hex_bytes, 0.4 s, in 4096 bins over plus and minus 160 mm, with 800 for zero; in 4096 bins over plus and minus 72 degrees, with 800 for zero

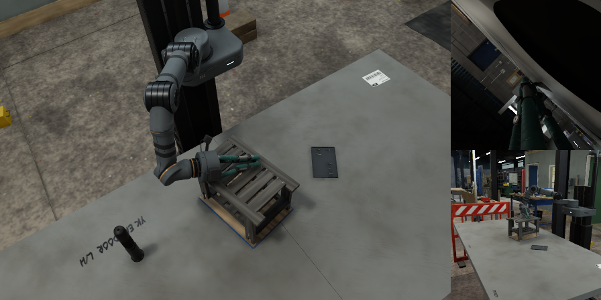R 16 1019 714, 93 26 27, -24 97 -8, 13. Base. Camera 1242, -7 80 60, 100 8 0

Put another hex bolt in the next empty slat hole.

7F76B293A72680384BE50800800800
